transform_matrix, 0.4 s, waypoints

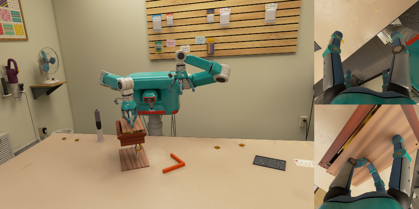R 560 -32 231, -4 2 -100, -35 93 3, 1, tips 0 -6 122, 75 0 122, 0 8 122, -75 0 122. L 323 246 346, 0 0 -100, 0 -100 0, 126, tips 0 73 123, 73 0 123, 0 -73 123, -73 0 123. Base. Camera 1692 314 643, -95 -16 -27, -15 99 -7
right matrix: -0.934 -0.355 -0.043 0.560 -0.356 0.934 0.018 -0.032 0.034 0.033 -0.999 0.231; gripper: 0.001; thumb: 0.000 -0.006 0.122; index: 0.075 0.000 0.122; middle: 0.000 0.008 0.122; ring: -0.075 0.000 0.122
left matrix: 1.000 0.001 0.004 0.323 0.001 -1.000 -0.001 0.246 0.004 0.001 -1.000 0.346; gripper: 0.126; thumb: 0.000 0.073 0.123; index: 0.073 0.000 0.123; middle: 0.000 -0.073 0.123; ring: -0.073 0.000 0.123
base: 0.000 0.000 0.000

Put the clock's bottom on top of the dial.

right matrix: -0.934 -0.355 -0.043 0.557 -0.356 0.934 0.018 -0.036 0.034 0.033 -0.999 0.228; thumb: 0.000 0.016 0.105; middle: 0.000 -0.024 0.094
left matrix: 1.000 0.016 0.003 0.323 0.016 -1.000 0.001 0.246 0.003 -0.001 -1.000 0.346
base: 0.000 0.000 0.001
